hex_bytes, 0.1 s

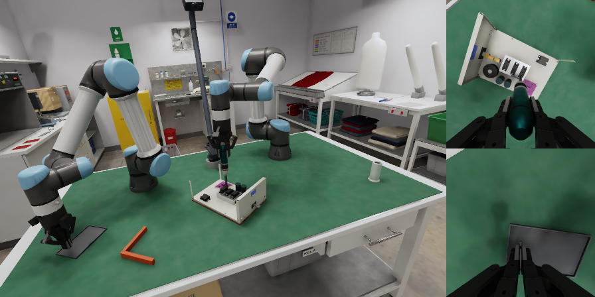R -614 558 578, 0 100 0, 12 0 99, 2. L -28 368 851, -2 100 -2, -96 -1 27, 30. Camera 1360, -3 38 92, 100 8 0

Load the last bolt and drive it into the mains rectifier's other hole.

8008007F9800800800FFF800800800800800800C44
